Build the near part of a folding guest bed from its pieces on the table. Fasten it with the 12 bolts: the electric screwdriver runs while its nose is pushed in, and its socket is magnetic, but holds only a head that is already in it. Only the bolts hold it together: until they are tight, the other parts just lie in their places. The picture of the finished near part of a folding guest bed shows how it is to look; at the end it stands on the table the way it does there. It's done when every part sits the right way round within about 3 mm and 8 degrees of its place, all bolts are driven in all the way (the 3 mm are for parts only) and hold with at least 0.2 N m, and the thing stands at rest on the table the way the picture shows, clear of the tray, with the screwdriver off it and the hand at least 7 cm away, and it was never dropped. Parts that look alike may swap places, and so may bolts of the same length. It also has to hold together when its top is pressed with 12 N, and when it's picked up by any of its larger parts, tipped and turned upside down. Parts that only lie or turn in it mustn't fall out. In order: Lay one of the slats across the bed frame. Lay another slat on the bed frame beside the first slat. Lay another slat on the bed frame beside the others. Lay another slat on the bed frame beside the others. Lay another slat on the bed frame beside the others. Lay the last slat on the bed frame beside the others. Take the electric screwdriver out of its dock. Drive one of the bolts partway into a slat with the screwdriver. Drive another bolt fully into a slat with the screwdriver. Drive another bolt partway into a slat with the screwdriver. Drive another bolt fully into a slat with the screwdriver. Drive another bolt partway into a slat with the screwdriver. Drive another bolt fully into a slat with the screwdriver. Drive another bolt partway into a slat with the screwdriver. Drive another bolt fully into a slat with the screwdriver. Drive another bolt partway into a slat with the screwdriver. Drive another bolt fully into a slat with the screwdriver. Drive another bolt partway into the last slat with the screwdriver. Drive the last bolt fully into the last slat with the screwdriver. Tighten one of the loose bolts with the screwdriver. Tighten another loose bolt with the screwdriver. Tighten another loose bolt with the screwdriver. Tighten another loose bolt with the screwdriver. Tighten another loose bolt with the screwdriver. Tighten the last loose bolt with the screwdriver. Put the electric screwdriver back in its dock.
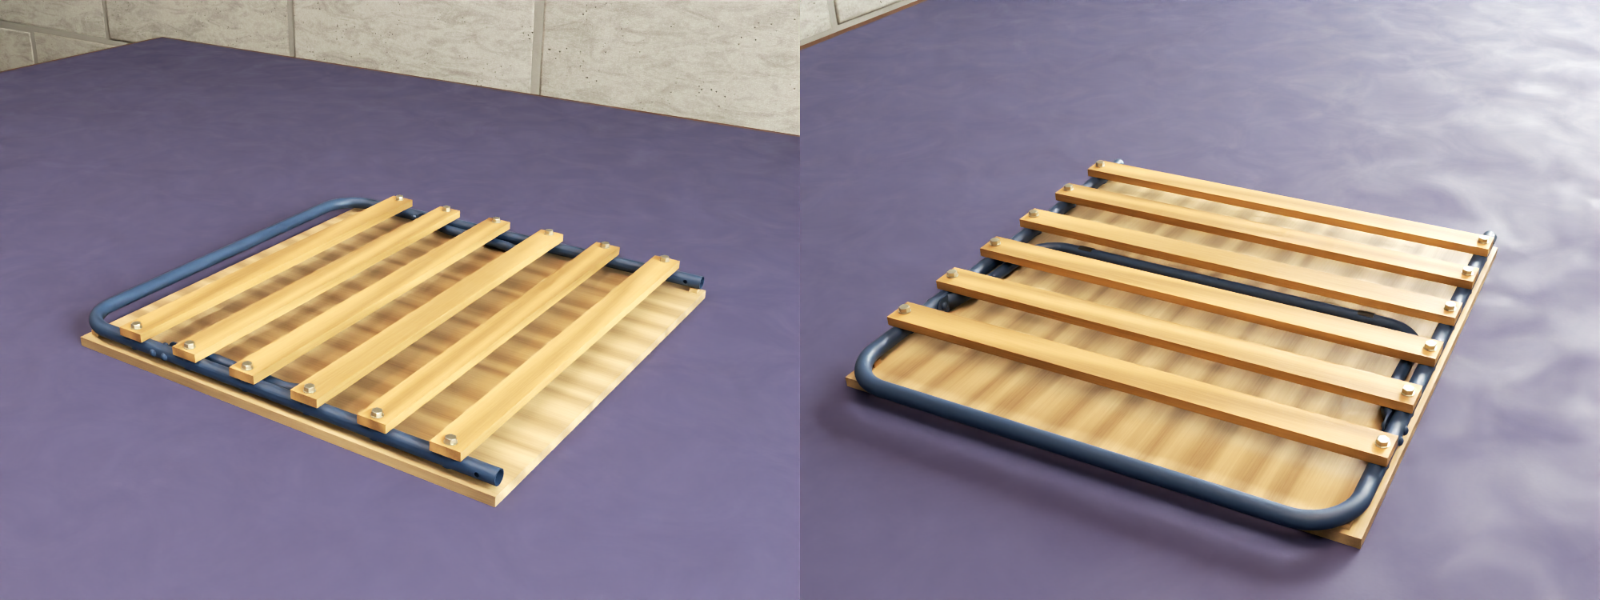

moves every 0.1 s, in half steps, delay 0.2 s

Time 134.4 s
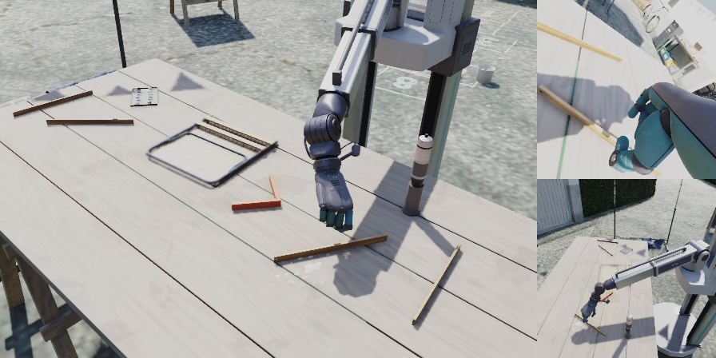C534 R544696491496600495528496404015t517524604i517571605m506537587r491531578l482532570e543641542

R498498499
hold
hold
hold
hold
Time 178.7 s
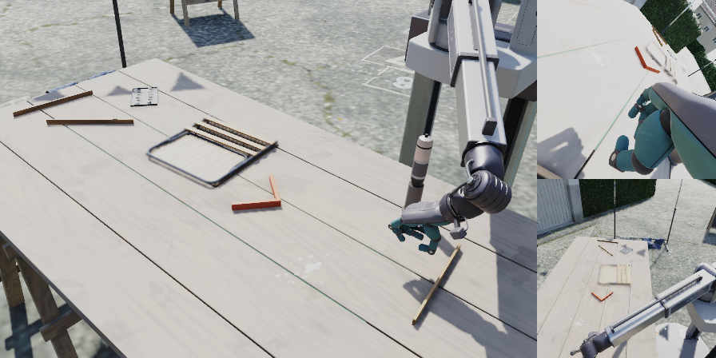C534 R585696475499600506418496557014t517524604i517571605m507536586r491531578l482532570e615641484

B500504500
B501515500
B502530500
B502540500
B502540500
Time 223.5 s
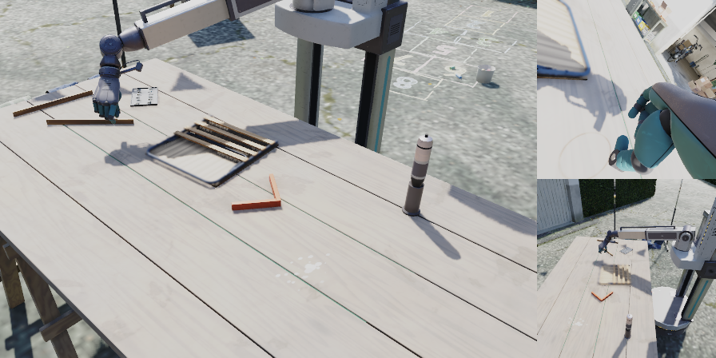C534 R382696619495600495505496400014t517524604i517571605m506536587r491531578l482532570e401641660

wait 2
B500495500
B500484500
B500469500
B500455500
B500446500
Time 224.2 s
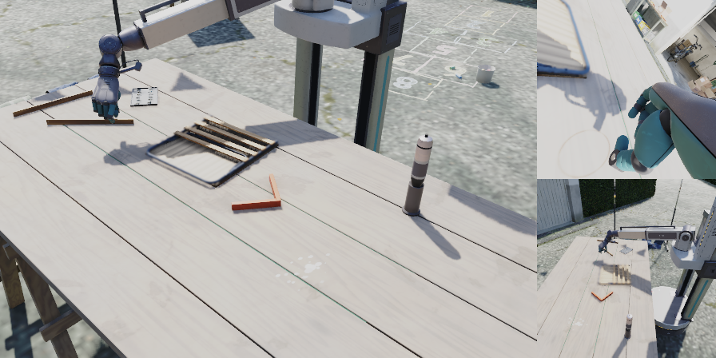C534 R381695620495600496505496400014t517524604i517571605m506536587r491531578l482532570e399641662

B500442500
B500445499
B500451499
B500462500
B500477500
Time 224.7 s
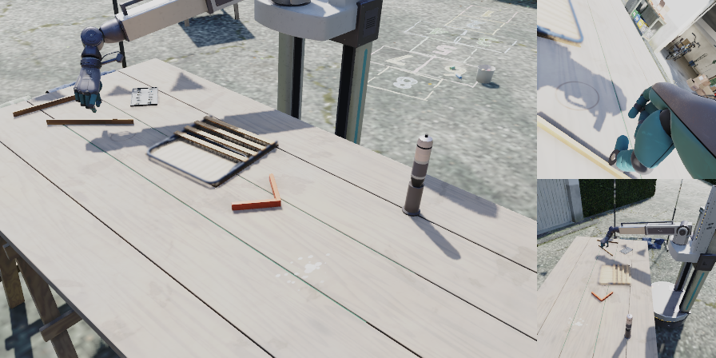C534 R360696639495600495505496400014t517524604i517571605m506536587r491531578l482532570e380641681

R503500497
hold
hold
hold
hold
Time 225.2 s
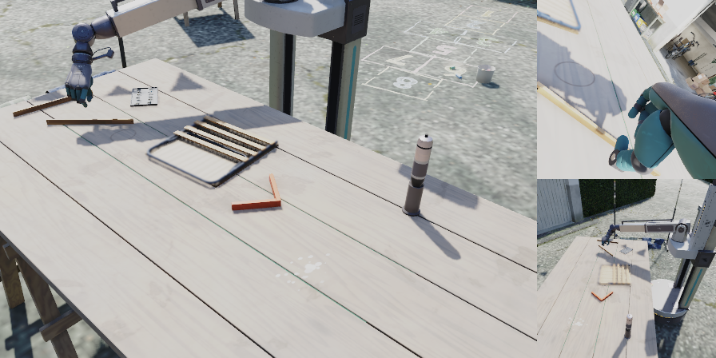C534 R353696646495600495505496400014t517524604i517571605m506536587r491531578l482532570e372641688

hold
hold
hold
hold
hold
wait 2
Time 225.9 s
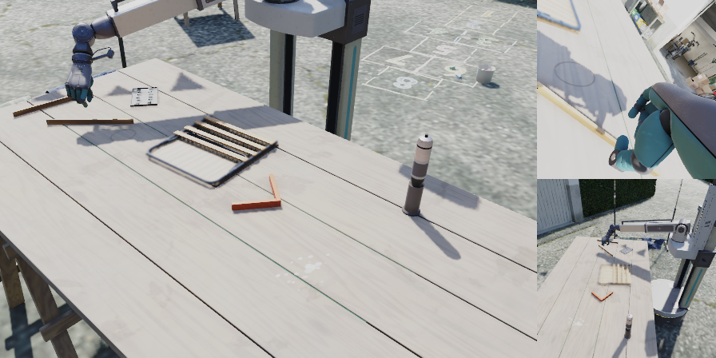C534 R353696646495600495505496400014t517524604i517571605m506536587r491531578l482532570e372641688

hold
R501500498
R501500496
R501500496
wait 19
R500502500
R500516500
R500534500
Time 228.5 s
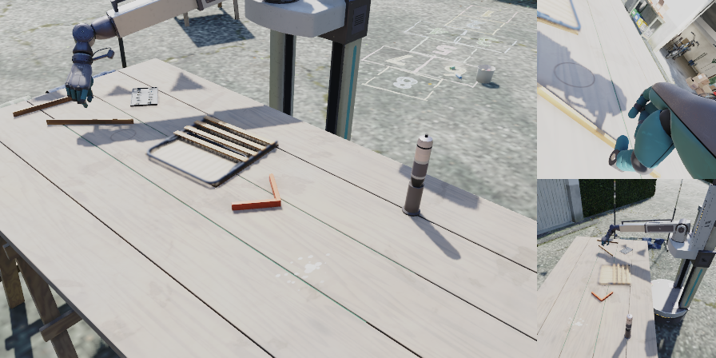C534 R353696646495600495505496400014t517524604i517571605m506536587r491531578l482532570e372641688

R500550500
R500558500
R500550500500502500500
R500534500
R500522500
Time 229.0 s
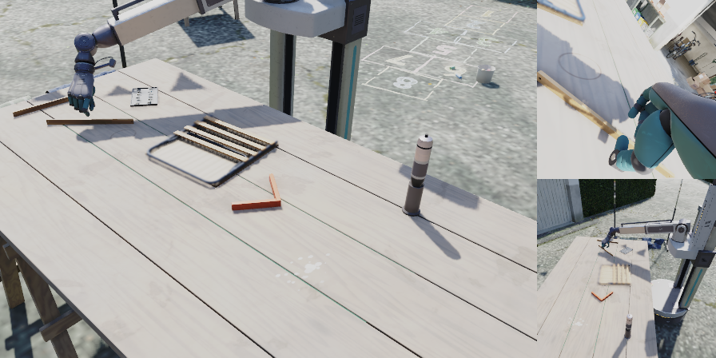C534 R353705646495600495505496400014t517524604i517571605m506536587r491531578l482532570e372650687

R500514500
R500508500
hold
hold
hold
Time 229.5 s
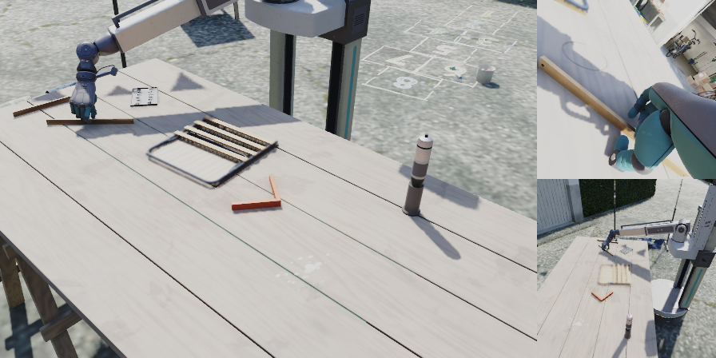C534 R353711646495600495504496400014t517524604i517571605m506536587r491531578l482532570e372655687

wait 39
R500500494
R499500485
R499500478500498500500
R499498478
R500498483
R500500487
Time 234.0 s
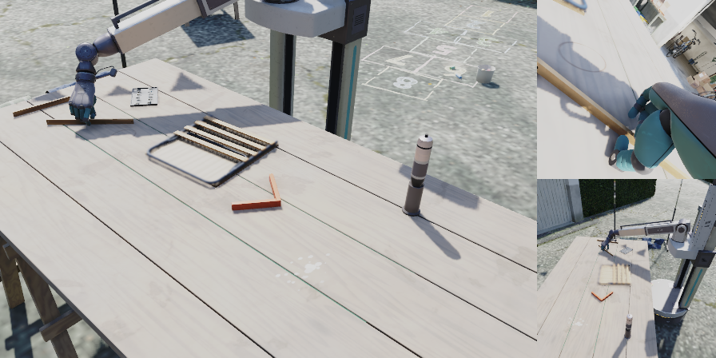C534 R353711643495600495504496400014t517524604i517571605m506536587r491531578l482532570e372655685

hold
R498500499
R498500506t500501500i500499500
R499500510t500504499i501496499m500499498r500500497l501500499
R500502513t500505498i501495498m500498496r501499496l502499496
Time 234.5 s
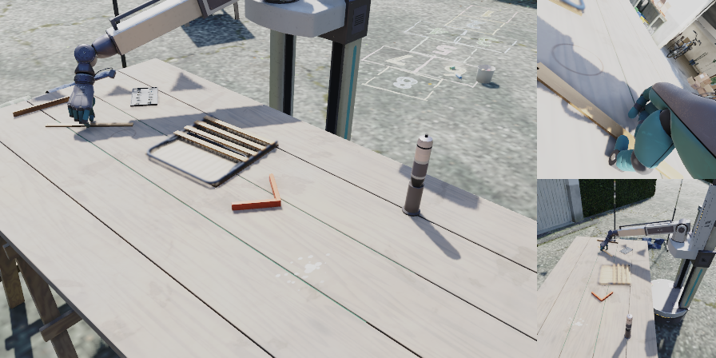C534 R353711641495600495505496400014t517524604i517571605m506536587r491531578l482532570e372655683

R499502510t500505499m500498496r501499496
R498502506t500499501i499502501m500501502r500501501l500501502
R499502502t500497501l499501502
Rl499501502
Rr500500501l500500502
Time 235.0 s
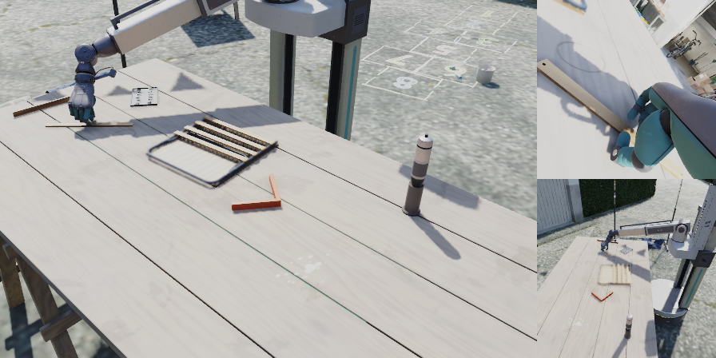C534 R353711643495600495504495400007t517529603i518567604m506535584r492530575l483531567e372655685

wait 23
R503502499
R503504499500502500500
R503506499
R500506500
R500506500
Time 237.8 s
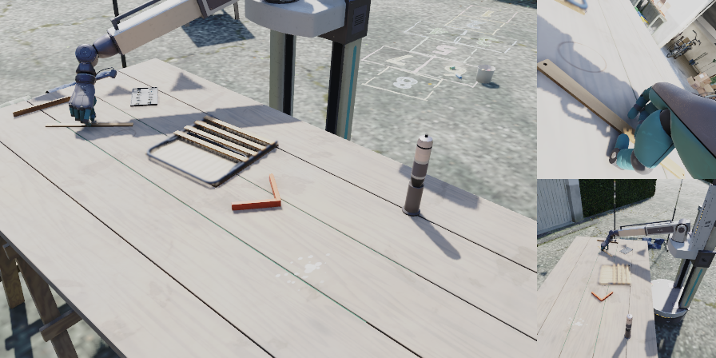C534 R354712643495600495504496400012t517526604i517570605m506536586r492531578l482532570e372656685

R499506502
R499508502
R500508500
R500500500
hold
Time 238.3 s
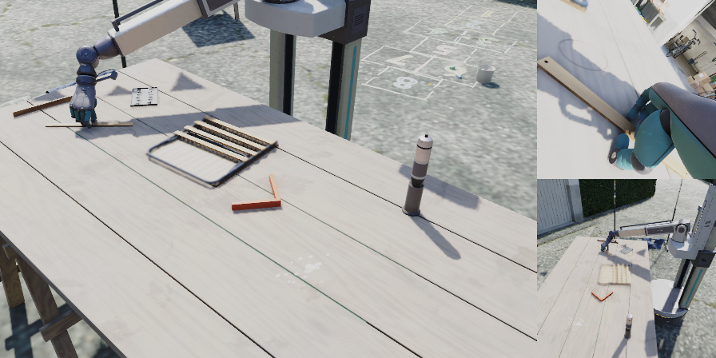C534 R354713643495600495504495400012t517526604i517570605m506536586r492531578l482532570e372657685

Ri500499500
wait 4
Rt500502500i500498500
Rr500500499
R498502499t500504499i500496499m500499496r500499496l501500497
Rt500504499i501495498m500498496l502499496
Rm500498496r500499496
Rt500503500i500497499m500498496r500499496l501499496
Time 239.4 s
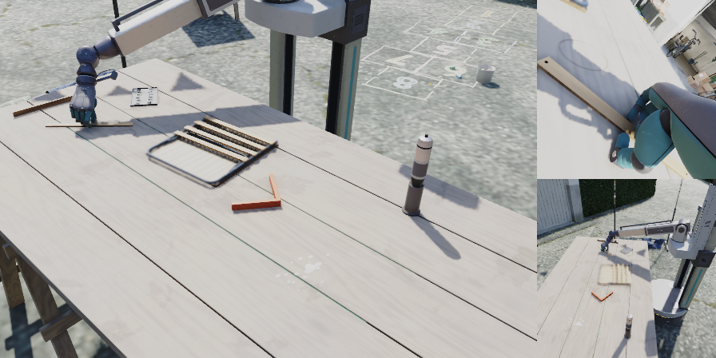C534 R354713643495600495504495400009t517528603i518568605m506536586r492531577l482532569e372657685

Rt500503500i500498500m500499496r500499496l501499496
Ri500498500m500499496r500499496l501499496
Rt500503499i500497499m500499496r500499496l501500497
Rt501503499m500499496r500499496l501500497
Rt501504499i501497499m500499496r500499496
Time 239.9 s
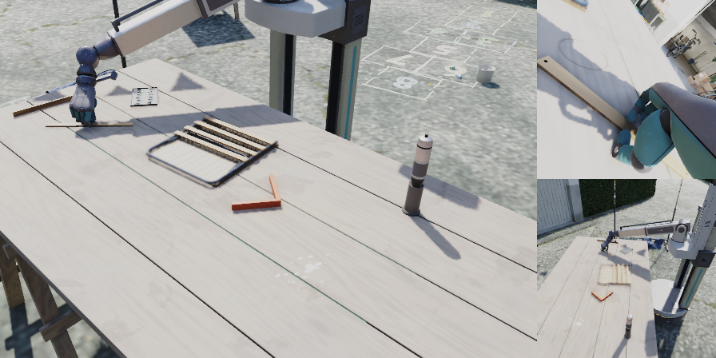C534 R354714643495600495504496400000t517533603i518563604m507533579r492530572l483530563e372657685

Rm500500496r500499496l500501498
Rt500504499i500497500r500500496
R500502500
Rl500500501
Rm500500501r500501498
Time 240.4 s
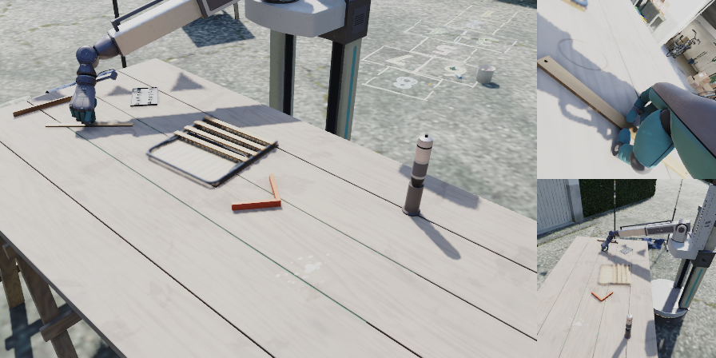C534 R354713643495600495504495400000t518534604i519561603m507532572r492528566l483531558e372657685

Rr500501499
Rl501500502
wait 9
R498498499501500498500
R498492499502500494500
R498484499501500492500t501505498i501496498
R498478499501500490500m500500499r499500498l501500500
R498470499501500492500
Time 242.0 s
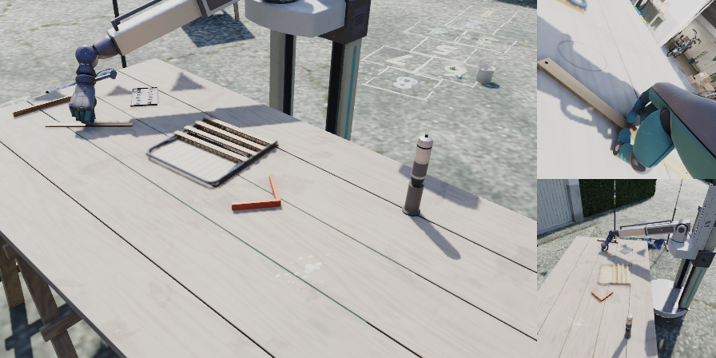C534 R354713643497600496504496400000t517535604i518561604m507532573r492529566l483531559e371656685

R498462499t500504498i501495498
R500460500m500500499r500500498
R500462500
R500474500
hold
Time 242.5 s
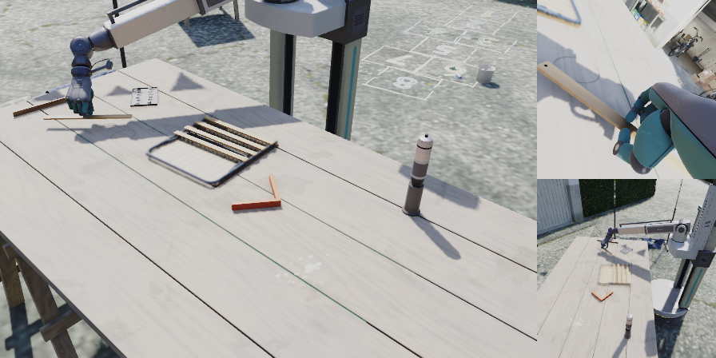C534 R354704643502600496503496400000t518535604i519561604m507532572r492529566l483531558e369649684

hold
R498500499
hold
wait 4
R510498495500502500500
R523494489500504500500
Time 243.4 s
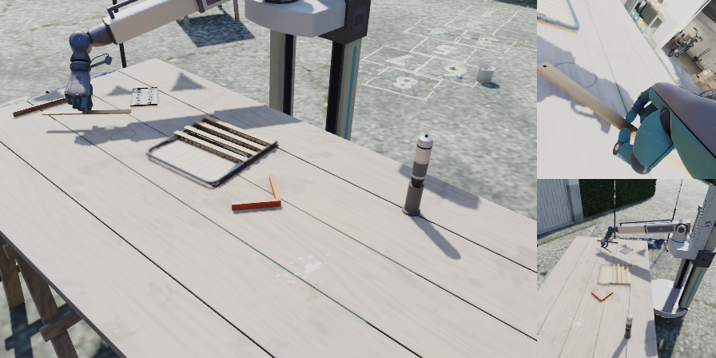C534 R353701643502600496503496400000t518535604i519561604m507532572r492529565l483531558e369646685

R543490479501508498500
R564484469503512499500
R579484460503516499500
R588484454503518499500
R590488453503518499500t500505498i500495497
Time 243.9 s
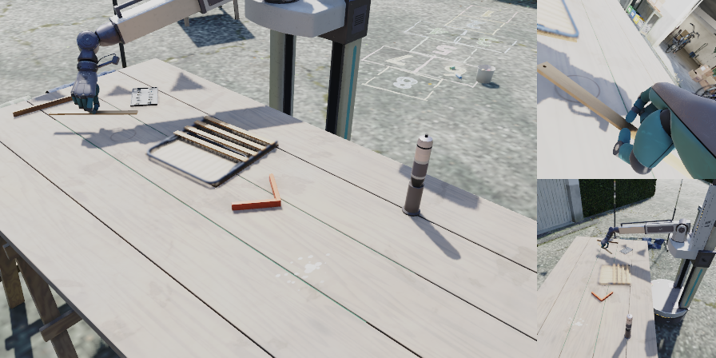C534 R362699639503600497498497400000t518535604i519561604m507532572r492529565l483531558e379644681

R592488454503518499500
R592490454503518499500
R590492453503516499500
R590494455503516499500
R592496455503518497500
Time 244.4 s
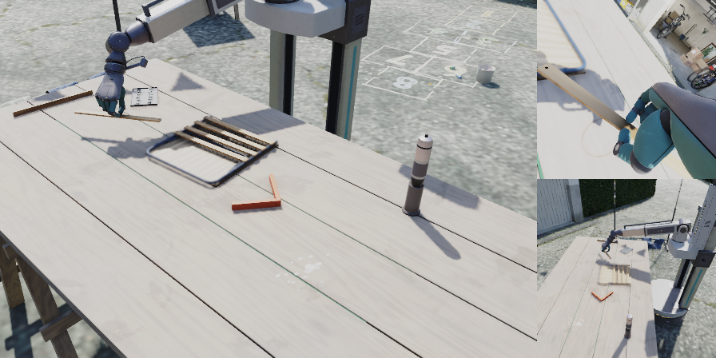C534 R386696627503600499481500402000t518535604i518561604m507532571r492529565l483531558e404640671

R593496456503518497500
R592498455503518499500
R590500453503518499500
R592502454503518497500
R592502454503516497500
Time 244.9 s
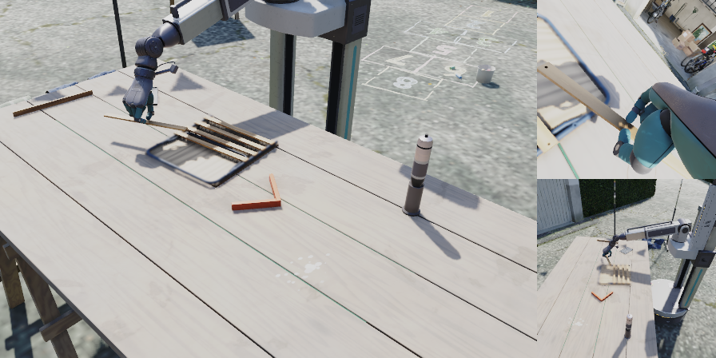C534 R410695615504600502465504406000t518535604i519561604m507532571r492529565l483531558e429638661

R592502455503516499500
R592506455503518499500
R592510455503518497500
R582510459503516497500
R567510466503512499500
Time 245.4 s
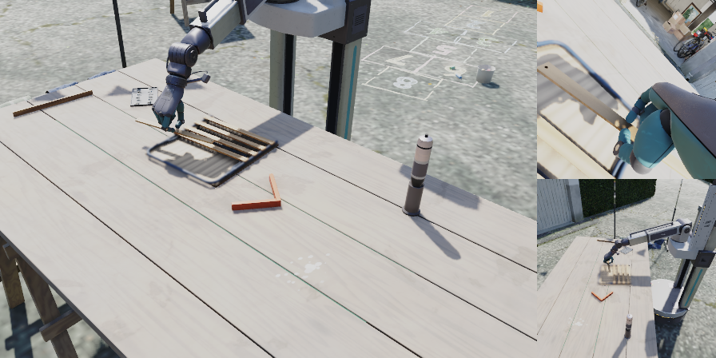C534 R434696603506600504451507413000t518535604i519561604m507532571r492529565l483531558e453638649

R549508475501510498500
R531506483501506498500
R518504489501504498500
R511502493
R506502496
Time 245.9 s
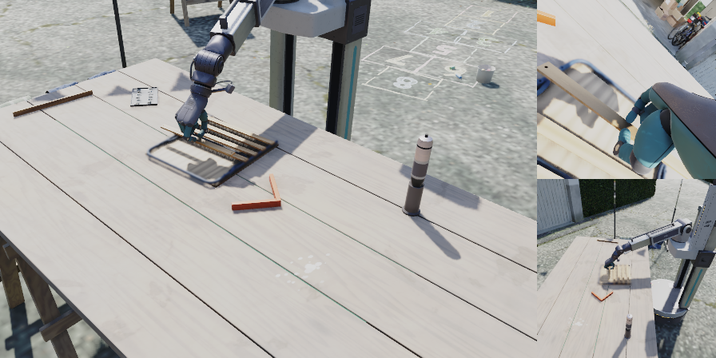C534 R450698595508600506441509419000t518535604i519561604m507532571r492529565l483531558e468640640

hold
hold
R497498501500502500500
hold
hold
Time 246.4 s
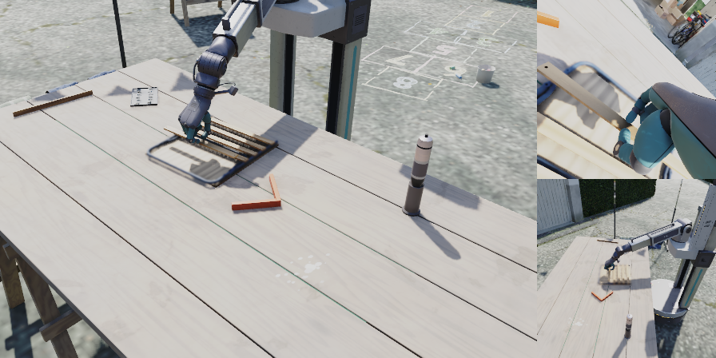C534 R452699594508599506441510420000t518535604i519561604m507532571r492529565l483531558e470640639

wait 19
R497504501
R497516501
R497530501500498500500
R497534501
R497530501
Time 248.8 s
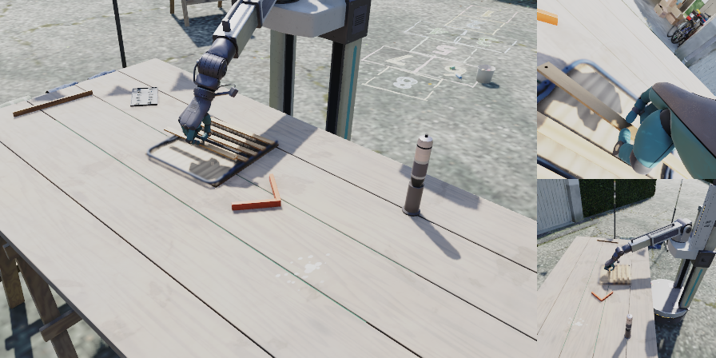C534 R452701594508600506440510420000t518535604i519561604m507532571r492529565l483531558e470641639

R497522501
R498514499
hold
hold
hold
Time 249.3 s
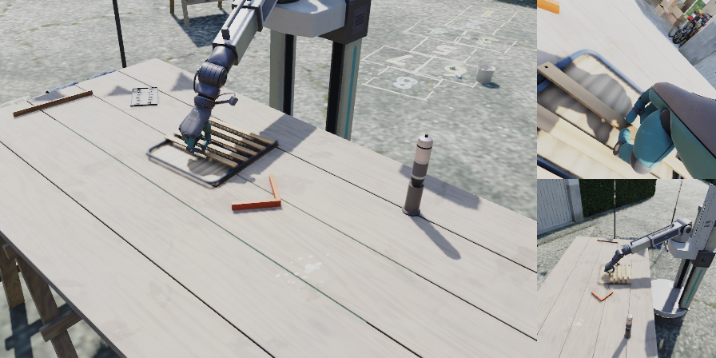C534 R452707594508600506441510420000t518535604i519561604m507532571r492529565l483531558e470647638

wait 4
R498502499
R498504499
hold
R499502502
R499504502
Ri501496498
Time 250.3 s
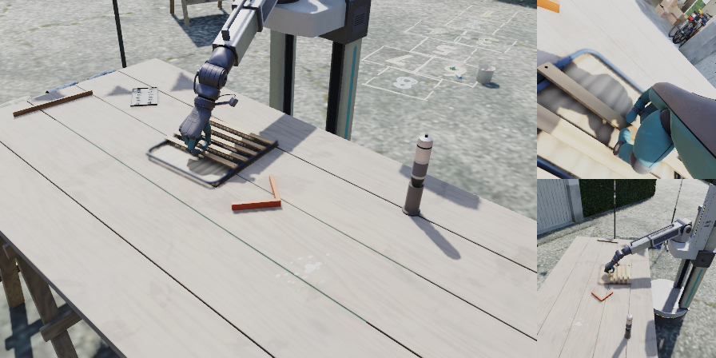C534 R452708594508600506441509420000t518535604i519561604m507532571r492529565l483531558e470648638

R498500499
Rt500506497
hold
hold
R497500501
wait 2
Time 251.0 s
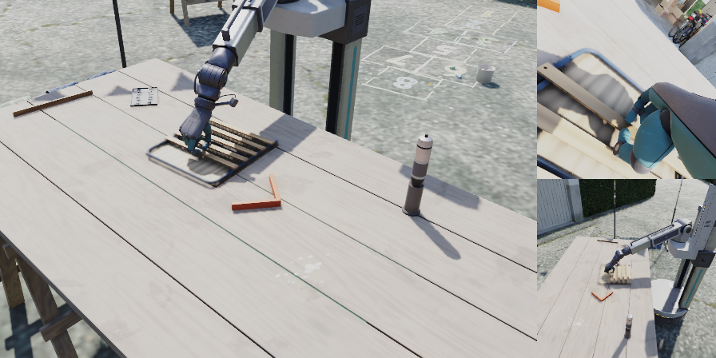C534 R452708594508600506441509420000t518535605i519561604m507532571r492529565l483531558e470648638

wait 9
Rt500503498i500498499r500500499l500501500
Rt500499500i500501500r500500499l500500499
Rr500500501l500499500
Rr500500501l500500501
Rt500498500i500501500r499500500
R498498499t500498500i500502500r500500499
Rt500494500i499505501m500500502r500500501l501500501
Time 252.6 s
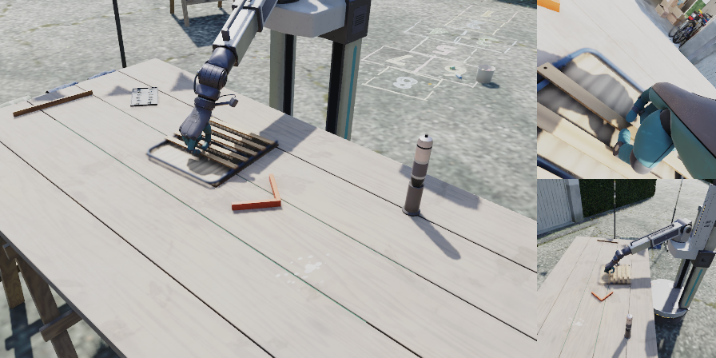C534 R452708594508600506441509420000t518534605i519561604m507532571r492529566l483531558e470648638

Rt500494501i499506501m500501508r500501506l500500505
Rt500496500m500502511r499501507l500500504
Rm500503510r499501507l500501508
Rm500503507r499501506l500502507
Rm500501503r500501503l500501506
